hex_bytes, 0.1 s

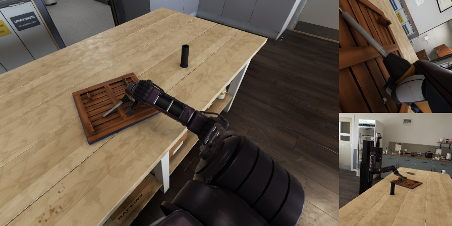R -149 517 515, 9 93 36, -74 -18 65, 0, tips 31 50 88, 17 31 69, 5 25 65, -7 21 62, -18 22 63. Base. Head -51 50. Camera 1300, 0 77 64, 100 0 0

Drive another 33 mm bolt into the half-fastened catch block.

83F80B7F6809817800FFF8008008008008007F3800800800800800800800800800800800800800800
